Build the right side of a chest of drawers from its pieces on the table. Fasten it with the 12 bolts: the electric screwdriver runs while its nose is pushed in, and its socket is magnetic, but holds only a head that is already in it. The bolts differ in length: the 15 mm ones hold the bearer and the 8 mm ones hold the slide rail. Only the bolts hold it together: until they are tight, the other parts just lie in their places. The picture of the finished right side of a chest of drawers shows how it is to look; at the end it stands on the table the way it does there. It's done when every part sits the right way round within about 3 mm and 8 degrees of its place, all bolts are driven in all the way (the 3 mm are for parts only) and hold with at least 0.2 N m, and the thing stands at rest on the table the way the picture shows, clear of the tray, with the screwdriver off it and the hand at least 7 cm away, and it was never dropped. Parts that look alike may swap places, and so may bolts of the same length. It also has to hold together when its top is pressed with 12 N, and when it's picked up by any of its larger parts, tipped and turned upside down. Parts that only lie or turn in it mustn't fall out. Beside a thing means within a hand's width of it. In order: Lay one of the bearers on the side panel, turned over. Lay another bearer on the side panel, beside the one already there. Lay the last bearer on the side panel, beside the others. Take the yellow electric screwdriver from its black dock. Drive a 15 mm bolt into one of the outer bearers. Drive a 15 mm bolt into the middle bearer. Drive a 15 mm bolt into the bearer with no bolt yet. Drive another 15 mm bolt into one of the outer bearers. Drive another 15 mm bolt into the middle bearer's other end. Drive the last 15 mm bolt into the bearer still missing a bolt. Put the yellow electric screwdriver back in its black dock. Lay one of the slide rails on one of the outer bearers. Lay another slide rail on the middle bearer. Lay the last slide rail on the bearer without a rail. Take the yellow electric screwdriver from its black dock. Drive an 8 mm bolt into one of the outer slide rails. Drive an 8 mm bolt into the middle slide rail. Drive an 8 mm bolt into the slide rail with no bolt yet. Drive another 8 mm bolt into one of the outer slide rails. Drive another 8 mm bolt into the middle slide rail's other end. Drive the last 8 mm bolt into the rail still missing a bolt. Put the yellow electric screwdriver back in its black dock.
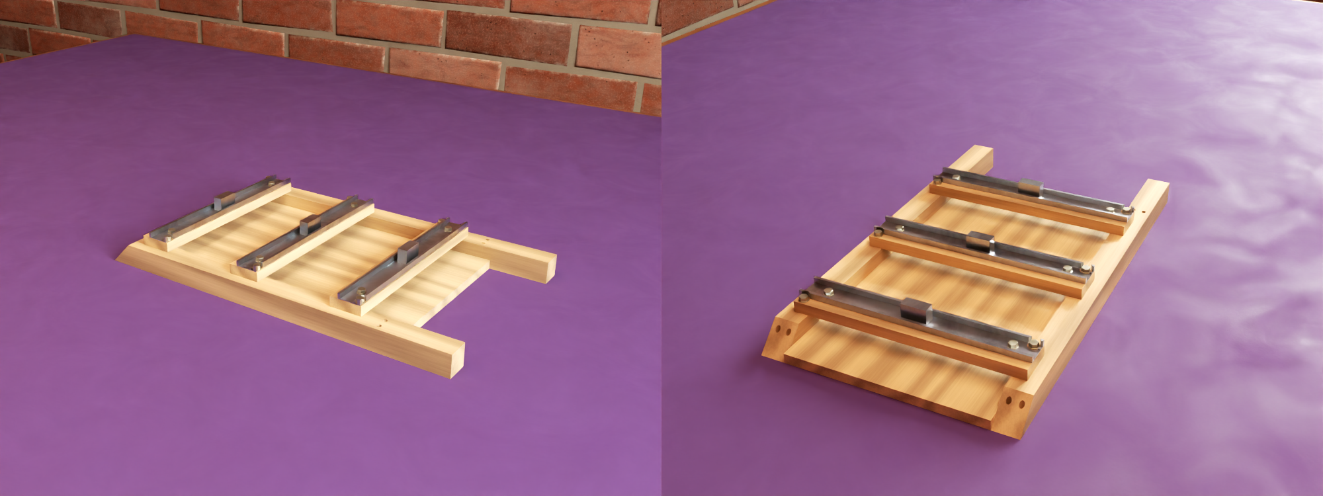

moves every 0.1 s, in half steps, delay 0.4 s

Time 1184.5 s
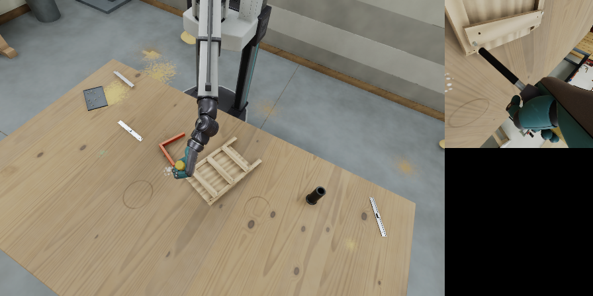C557 R468704352409533473540544420000t536565601i519532574m505529574r492526568l480528567e501667411

Rr499501491
Rt498502499
Rl502501485
hold
hold
Ri501500494
hold
hold
hold
Rr500501491
hold
hold
hold
hold
Rr501501491
Rt498503499
Ri501499494
hold
hold
hold
Rr500501491
hold
hold
hold
Rr499501491
Rt498502499
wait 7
Rr500501491
hold
hold
hold
hold
Ri501498494
Rr501501491
hold
hold
hold
hold
hold
Ri501499493r500501491
hold
hold
hold
Rr499501491
hold
hold
hold
hold
Rl503501485
hold
hold
Rr500501491
hold
hold
hold
Rt499503498
hold
Rl502501486
Ri501500494r501501491
hold
hold
hold
hold
Rr500501491
Rt498502499
hold
hold
Ri501499494r499501491
hold
hold
hold
hold
hold
hold
Rl502501485
Rr500501491
hold
hold
hold
hold
hold
hold
Ri501498494
hold
hold
Rr501501491
Rt497503499
Rl503501485
hold
hold
Ri501499493r500501491
hold
hold
Rt498503499
Rr499501491
hold
Rl502500485
Rt498503498
hold
hold
hold
Rr500501491
hold
hold
Ri500500494
hold
hold
Rt499503498
Rl503501485
Ri501499494r501501491
hold
hold
hold
Ri501499494
Rr500501491
hold
R492486504502502498500
R485470511502506496500t498502499
R473464526504514494500
R463470544503520490500r499501491
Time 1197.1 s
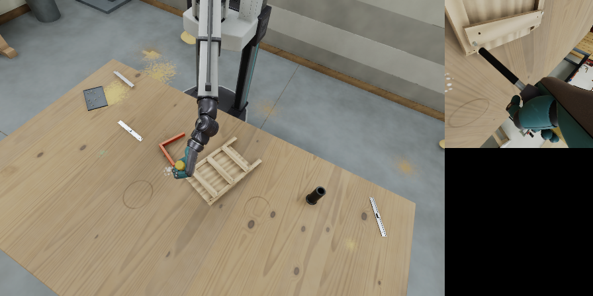C557 R468704352409533473540544420000t536566601i519532573m505529574r492526568l480528567e501667411

R449484559505528488500l502500485
R438494572507534486500i502499494
R432504576507538486500
R431510578507538484500
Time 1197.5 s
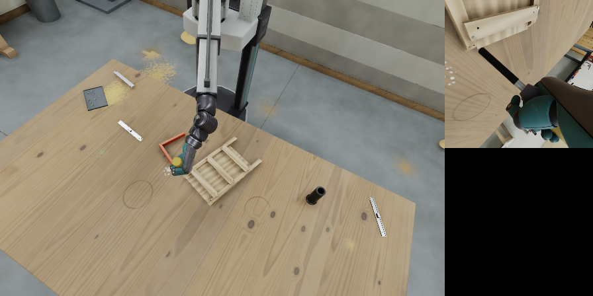C557 R464699356409535479536544418000t536565601i519532573m505529574r492526568l480528567e498660413

R431514578507538484500
R427514581509540483500
R427512581509540483500r500501491
R427510583509540483500i501499494
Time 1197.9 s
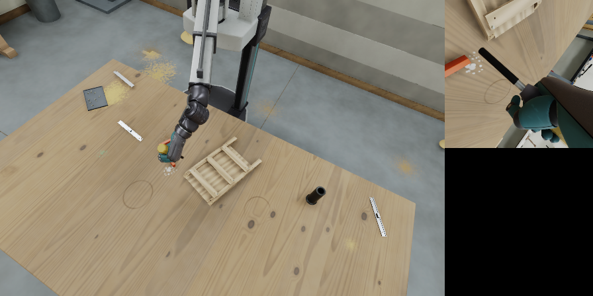C557 R452699372410545503520545413000t536565601i519532574m505529574r491526568l480527567e489657418

R427508583507538486500
R425508581507538486500
R425508579507538484500l503501485
R427506579507540484500
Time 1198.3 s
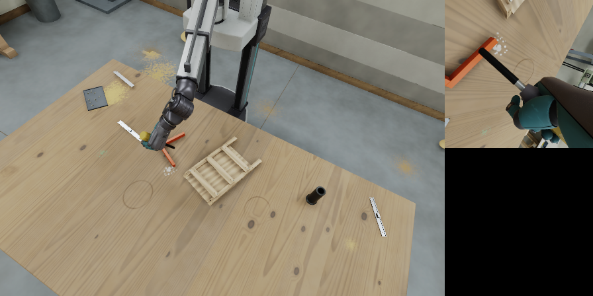C557 R437702390421553529501549413000t536565601i519532574m505529574r491526568l480527567e476655423

R427506581507540484500
R423510583509538483500
R423512583509538483500i500499493
R423514581507538486500r501501491
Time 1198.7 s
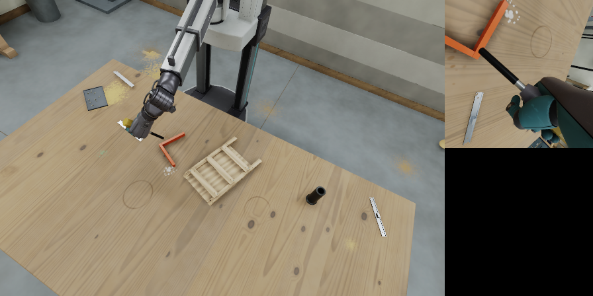C557 R423704407438559551484554417000t536565601i519532574m505529574r491526568l480527567e460654428

R423514581507538486500
R421514583507538486500
R421512585507538486500
R425512585507538486500
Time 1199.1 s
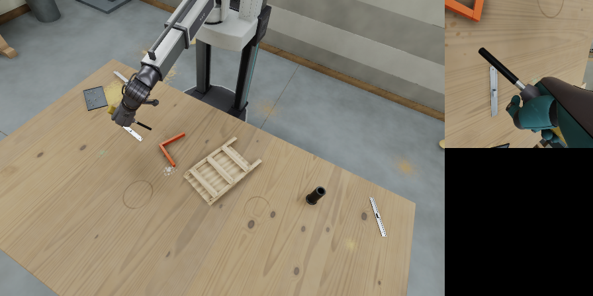C557 R408706425461562569468561427000t536565601i519532573m505529574r491526568l480528567e440654435

R423512587507538484500i501499494r500501491
R421510589507538484500l502501486
R421510587507538486500
R421510583507538486500
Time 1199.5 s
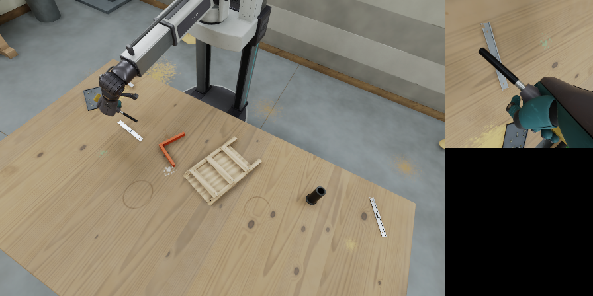C557 R393709443488561579457568441000t536565602i519532573m505529574r492526568l480528567e418655443

R421512581507536486500
R419514583507536486500r499501491
R421516585507536488500
R425516585507536488500
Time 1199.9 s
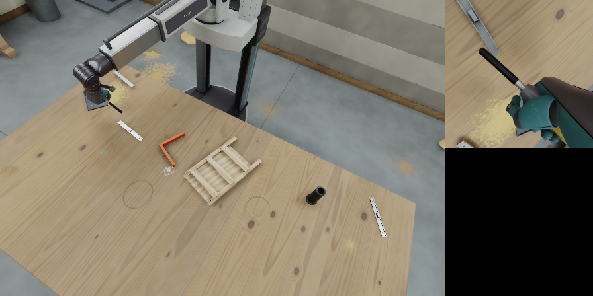C557 R378712462518556581451576458000t536565602i519532573m505529574r492526568l480528567e393658454

R429516580507536488500
R427516581507534488500
R436518570505528488500
R451522559503524490500
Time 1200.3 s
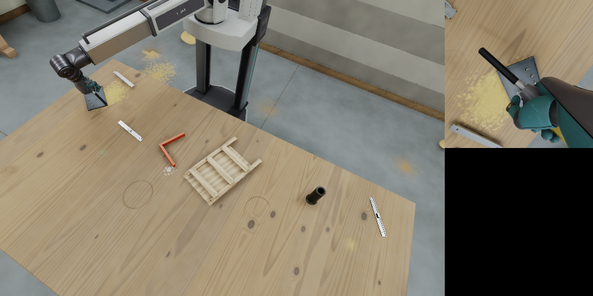C557 R362715480545548575451583476000t536565602i519532573m505529574r491526568l480528567e368663468

R468528540504516496500r500501491
R481532523502508500500i502499494
R493522510500504500500
R498510504
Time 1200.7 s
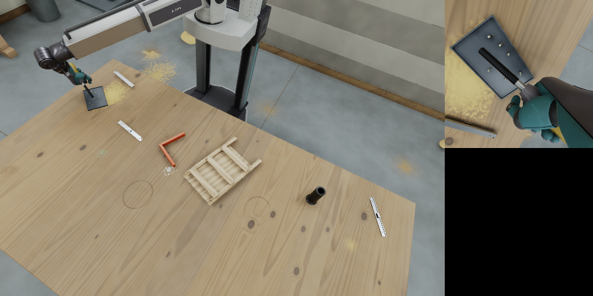C557 R349719495566540564456589491000t536565602i519532573m505529574r491526568l480528567e346669482

hold
hold
R502498498498498504500r501501491
Ri501499494
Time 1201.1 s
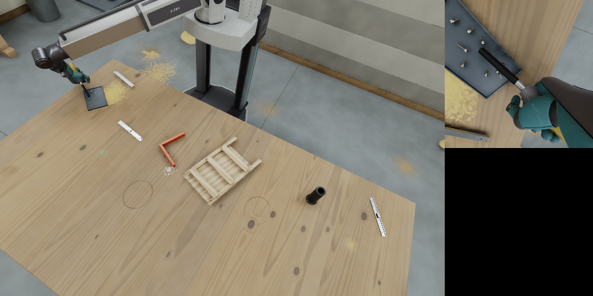C557 R346724500571537560457590495000t536565601i519531574m505529574r491526568l480528567e342674485

hold
R500498498
hold
Rr500501491
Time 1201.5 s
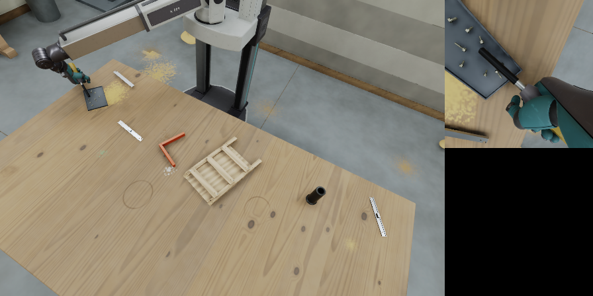C557 R346724500570538560456590494000t536565601i519531574m505529574r492526568l480528567e343674485

hold
hold
hold
hold
Ri500499494r499501491
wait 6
Rr500501491
Ri501499494
hold
hold
hold
Rl502501485
Rr501501491
hold
Ri502498494
hold
hold
hold
Ri501499494r500501491
hold
Rl503501485
hold
hold
Rr499501491
hold
hold
hold
hold
Rl502501486
Ri500499493
hold
Rr500501491
hold
hold
Rt499503499
hold
Ri501500494r501501491
hold
Rt498503498
hold
hold
hold
hold
Ri501499494
Rt498502499r500501491
hold
R506500500
R512502499i502499494
R514502497500500500500r499501491
R512502497
R512502499
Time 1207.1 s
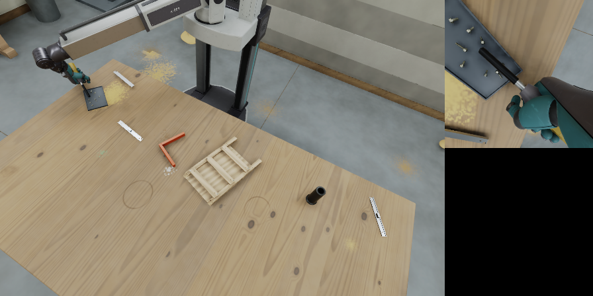C557 R346724500570538560456590494000t536566601i519532573m505529574r492526568l480528567e343674485

R512502499t498502499
R510502499l502501485
R508504500i501498494
R506504498
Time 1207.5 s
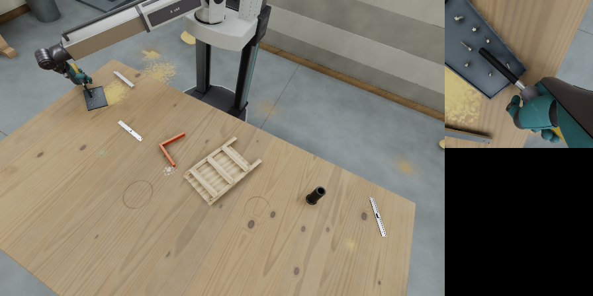C557 R349725500570538560456590495000t536566602i519532574m505529574r491526568l480528567e346675485

R502504498
R500504498t498502499
R498504500r500501492
R500504498l503501485
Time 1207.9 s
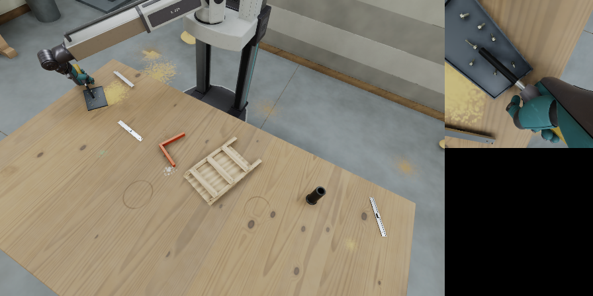C557 R351726500570538560456590495000t536565602i519531574m505529574r491526568l480527567e347676485

R500498500
hold
R500496500i501499493r501501491
hold
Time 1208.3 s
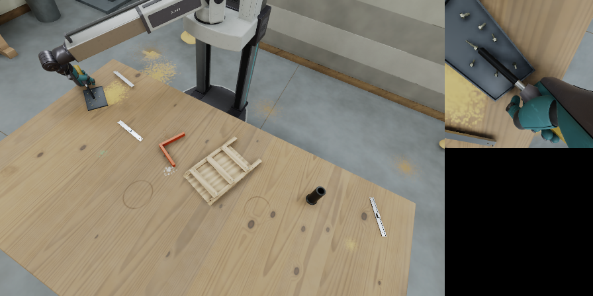C557 R351727500570538560456590494000t536565602i519531574m505529574r491526568l480527567e347677485

hold
hold
Ri500500493
hold
hold
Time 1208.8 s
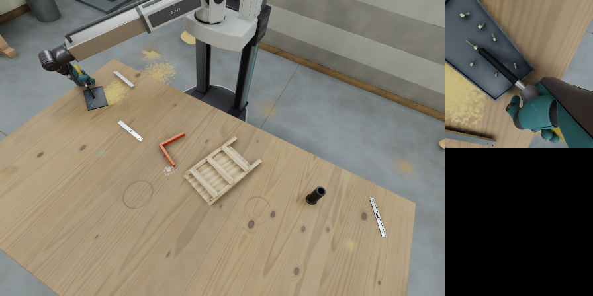C557 R351727500570538560456590494000t536565602i519531573m505529574r491526568l480528567e347676485

Rr500501491
Rt499503498l502501486
Ri501499494
hold
hold
Rr499501491
hold
hold
hold
hold
hold
Rt498503499i502499494
hold
Rr500501492
hold
hold
hold
hold
Ri501499494r501501491
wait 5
Rr500501491
hold
hold
hold
Ri500499494r499501491
hold
hold
Rt498502499
hold
R502500498l502501485
R506500496
R508500496i501499494
R506500496r500501491
R506500494
R508500492502498502500
R507498490t498503498
R507498490r501501491
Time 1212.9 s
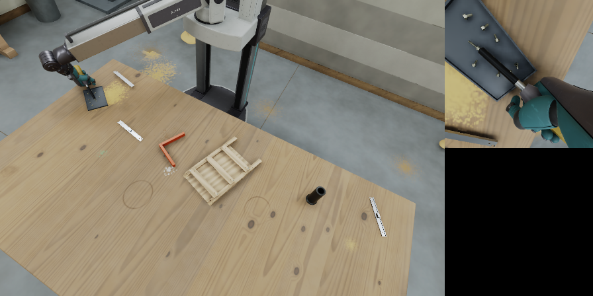C557 R352727499570538560456590494000t536565602i519531573m505529574r491526568l480527567e348676485

R505500490
R505500490i502499494l503501485
R505500490
R507498490
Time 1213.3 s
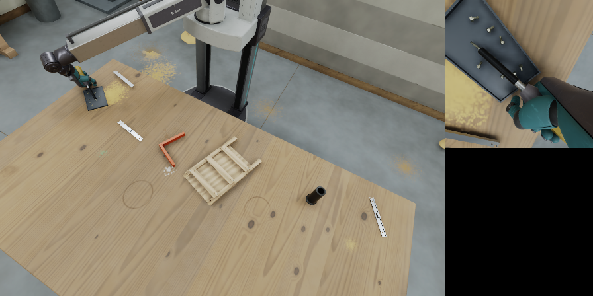C557 R353727498570538561456590494000t536565602i519531573m505529574r491526568l480527567e350676483

R507500490
R507500490
R505500490
R505498490r500501491
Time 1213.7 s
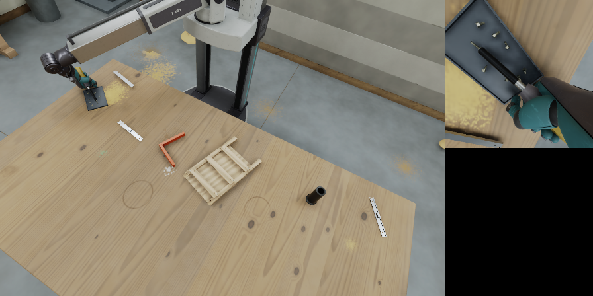C557 R354727496570538561456590494000t536565601i519531573m505529574r492526568l480528567e351676481

R506498492
R508498492
R508500492r499501491
R508500492i501500494l502501485
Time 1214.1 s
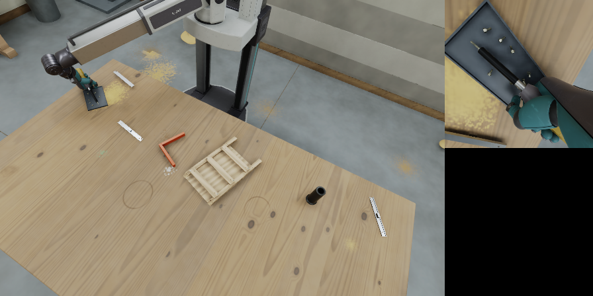C557 R356727494570538561456590494000t536565601i519531573m505529574r492526568l480528567e352676479

R508500492
R507500490
R506500492
R504500494
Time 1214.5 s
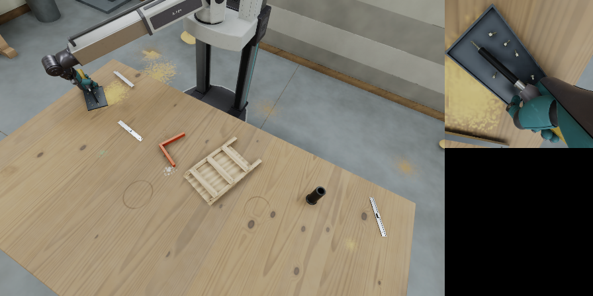C557 R357727492570538561456590494000t536565601i519531573m505529574r492526568l480528567e354676478

hold
R500498500
Rt499502499
Ri501499494r500501491
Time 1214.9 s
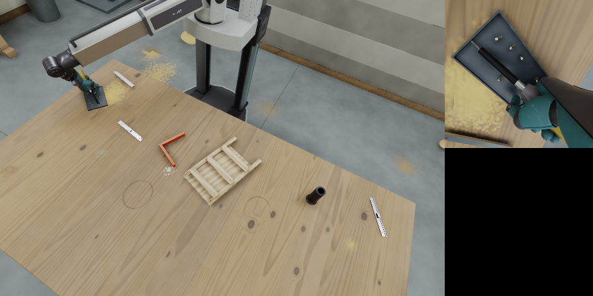C557 R359727490570538561456590494000t536565601i519532573m505529574r491526568l480528567e355676477

hold
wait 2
Rr501501491
R500500498
hold
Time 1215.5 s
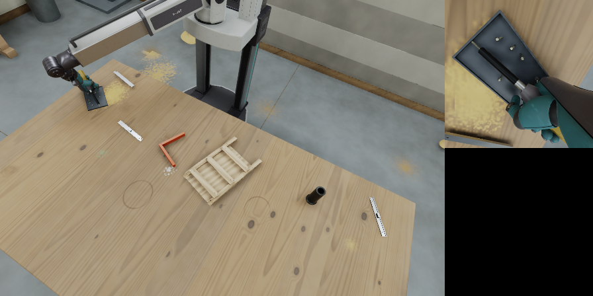C557 R359727490570538561456590494000t536565601i519532574m505529574r492526568l480528567e355676477

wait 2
Ri500499495
R502500498r500501491
R504498496
Rt498503499
R502498496
R502496496
hold
R500496498500500500500r499501491
R500496498i501499494
R502496496
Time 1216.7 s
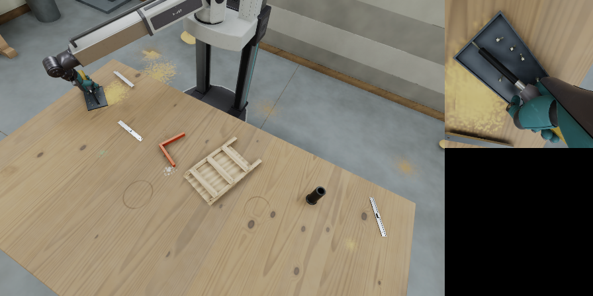C557 R359727490570538561456590494000t536565602i519532574m505529574r492526568l480527567e355676477

R502496498
Rl502501486
R500498498
hold
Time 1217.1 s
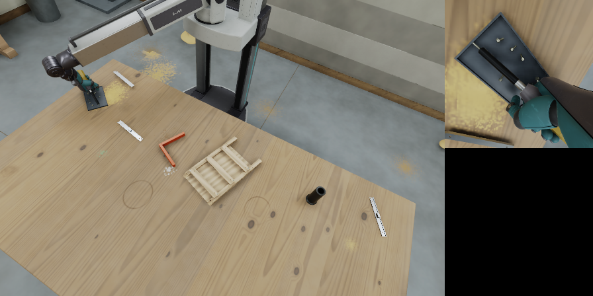C557 R359726490570538560456590495000t536565602i519531574m505529574r491526568l480527567e355675476

Rt498502499r500501491
hold
Ri502499494
hold
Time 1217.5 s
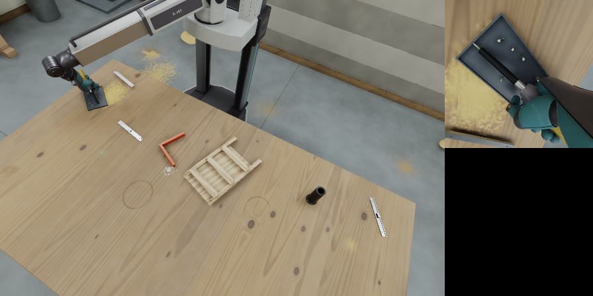C557 R359726490570538560456590495000t536565602i519531574m505529574r491526568l480527567e355675476

Rr501501491
hold
R500494500
R496480504
R494464506i501499494
R494450506
R498442506l503501485
R500438502r500501491
R500444500t498503498
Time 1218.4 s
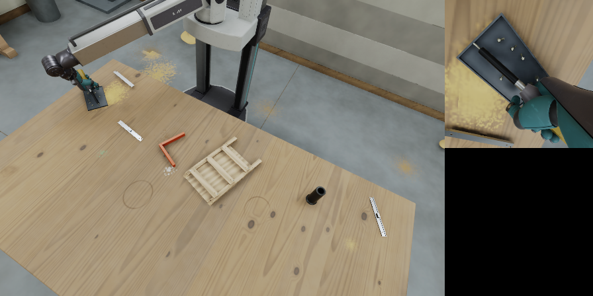C557 R359723490570538561456590495000t536565602i519531574m505529574r492526568l480527567e355672477

R500466498
hold
Rr499501491
hold
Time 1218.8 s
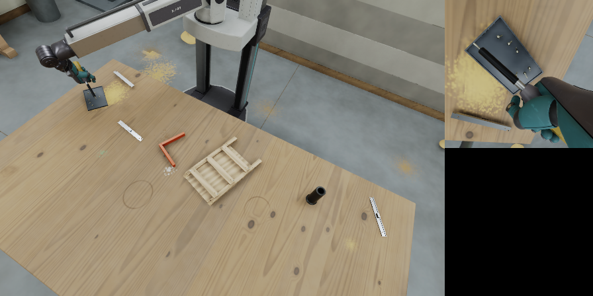C557 R358711491570538561456590494000t536565602i519531574m505529574r492526568l480528567e355661478

R500498500
Rl502501486
Rt498502499
hold
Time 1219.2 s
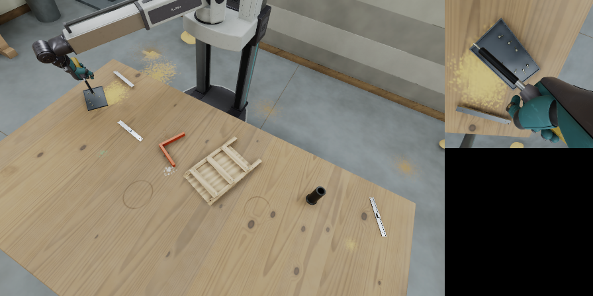C557 R358709491570538561456590495000t536565601i519531574m505529574r491526568l480528567e355660478

hold
hold
Ri500499494
Rr500501491
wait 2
Ri501499494
hold
Rr501501491
hold
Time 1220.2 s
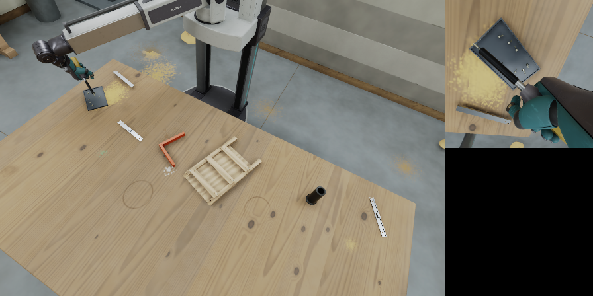C557 R358709491570538561456590495000t536565601i519531574m505529574r492526568l480528567e355660478

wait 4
Rr500501491
hold
Ri502499494
hold
hold
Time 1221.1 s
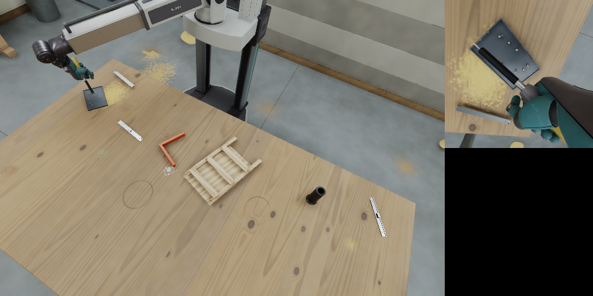C557 R358709491570538561456590495000t536565601i519531574m505529574r492526568l480528567e355660478

Rr499501491
hold
Ri501499494
hold
hold
hold
hold
Rr500501491
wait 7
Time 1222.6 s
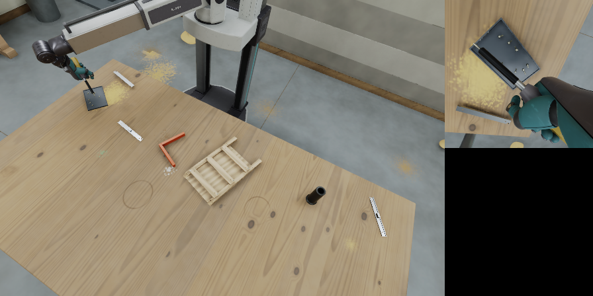C557 R358709491570538561456590495000t536565601i519531574m505529574r491526568l480528567e355660478

hold
Rr501501491
Rt499502499
hold
Ri500499494
hold
Rr500501491
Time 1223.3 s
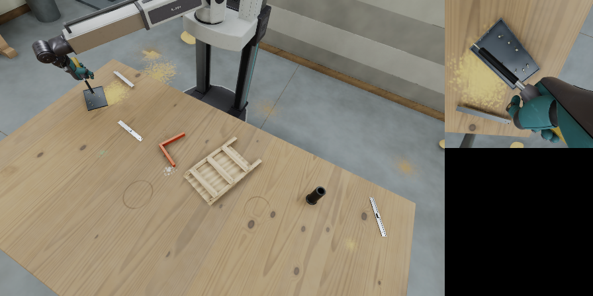C557 R358709491570538561456590495000t536565601i519531574m505529574r492526568l480528567e355660478

Rl502501485
Ri501499494
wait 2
Rr499501491
hold
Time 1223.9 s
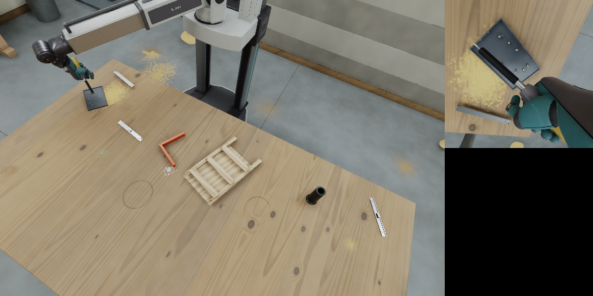C557 R358709491570538561456590495000t536565601i519531574m505529574r492526568l480527567e355660478

hold
hold
hold
hold
Rt498503499r500501491
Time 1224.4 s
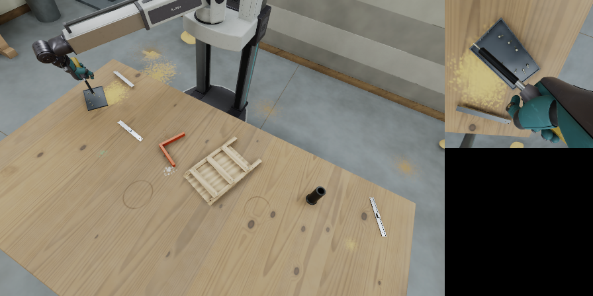C557 R358709491570538561456590495000t536565602i519531574m505529574r491526568l480527567e355660478

hold
hold
hold
hold
hold
Rl503501485
hold
Rt498502499
hold
Rr501501491
hold
hold
hold
hold
Rr500501491
Rl502501486
hold
hold
Rr499501491
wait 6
Ri502499494r500501491
Rt498503498
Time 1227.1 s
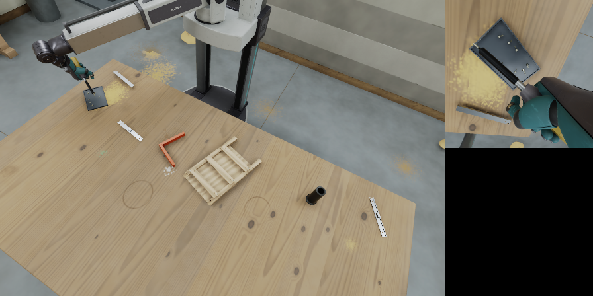C557 R358709491570538561456590495000t536566601i519531574m505529574r491526568l480528567e355660478

hold
hold
Ri501499494
hold
hold
Rt498502499
hold
Rr501501491
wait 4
Rr500501491
Ri500499494
hold
hold
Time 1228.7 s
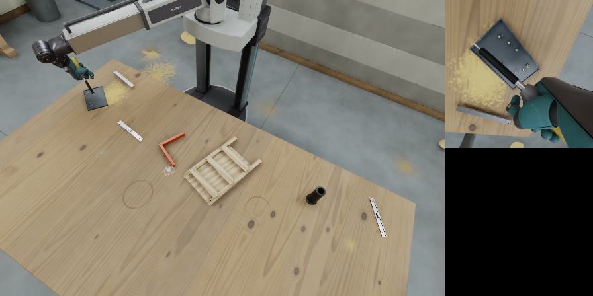C557 R358709491570538561456590495000t536565601i519531574m505529574r492526568l480528567e355660478

hold
Rr499501491
hold
hold
hold
Ri501499494
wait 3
Rr500501491
Rt498502500
hold
Ri502499494
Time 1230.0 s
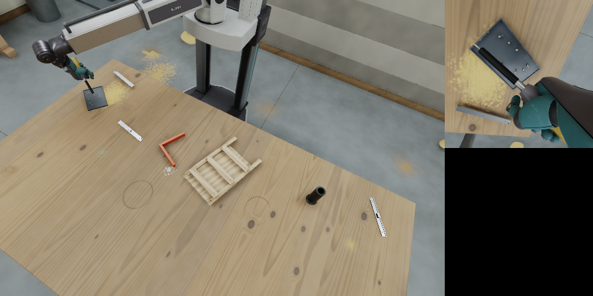C557 R358709491570538561456590495000t536565601i519531574m505529574r491526568l480528567e355660478

hold
hold
hold
Rt498503498r501501491
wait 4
Ri501499493
Rr500501491
hold
Rt498503498
hold
Rr499500491
hold
hold
hold
Rr500501491
hold
hold
hold
Ri500499493
hold
hold
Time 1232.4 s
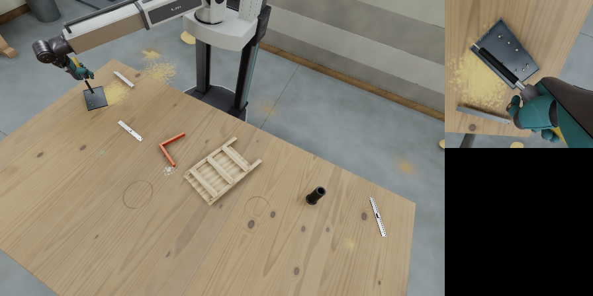C557 R358709491570538561456590495000t536565601i519531573m505529574r491526568l480528567e355660478

Rt499502499
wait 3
Ri501500494
R510496491498496504500
R532492472499488510500l502501485
R557488452499478516500
R575484439497472522500r501501491
R582482431495468524500i502499494
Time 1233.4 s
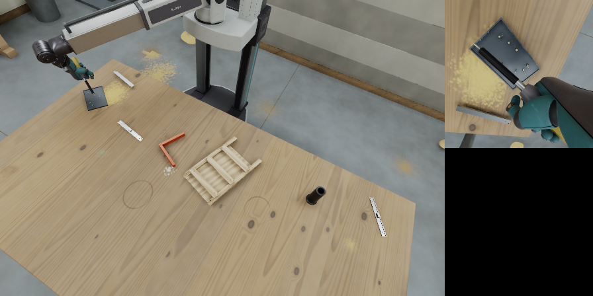C557 R359709491569538561456590494000t536565601i519532573m505529574r491526568l480528567e356660477

R590482423495466524500
R589484421498466526500t498502499
R592482422496466526500
R590482426495466524500r500501491
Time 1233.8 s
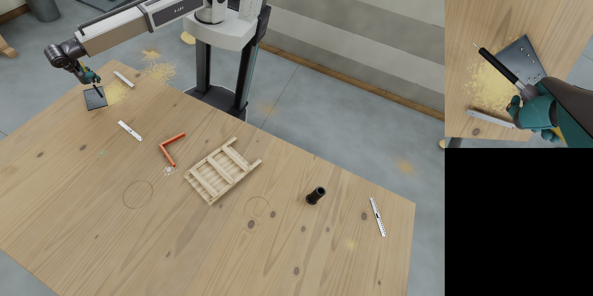C557 R372706480550548572446582483000t536565601i519532573m505529574r492526568l480527567e379655466

R590482428495466524500
R590482430496466526500i501499494
R590484434496466526500
R592486434495466524500r499501491
